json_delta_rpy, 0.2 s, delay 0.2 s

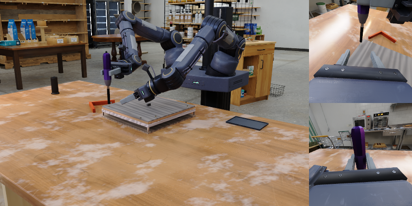R 736 -32 208, 96 26 -4, 26 -96 1, 31. L 701 48 98, 31 -83 -46, -94 -35 0, 64. Base. Camera 1568 932 431, -74 -62 -27, -64 76 0

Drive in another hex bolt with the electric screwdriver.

{"right": {"position": {"x": 0.5, "y": -0.2, "z": -1.9}, "grip": 0.00}}
